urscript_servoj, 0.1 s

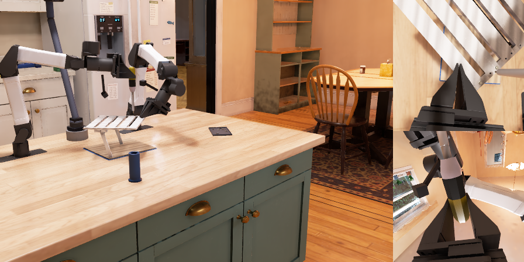R joints 62 -7 109 -7 91 0, 288 119 310, 49 87 -9, -87 49 0, 27. L joints 9 11 101 69 53 89, 353 112 149, -10 -60 -80, -99 17 -1, 3. Camera 1772 -1031 548, -67 70 -25, 72 69 0
servoj([1.0784, -0.1305, 1.9065, -0.1149, 1.5901, -0.0006]) # right
rq_move(162) # right
servoj([0.1631, 0.1862, 1.7551, 1.1966, 0.9215, 1.5602]) # left
rq_move(245) # left

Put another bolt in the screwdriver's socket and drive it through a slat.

servoj([1.0784, -0.1273, 1.9065, -0.1150, 1.5901, -0.0006]) # right
rq_move(196) # right
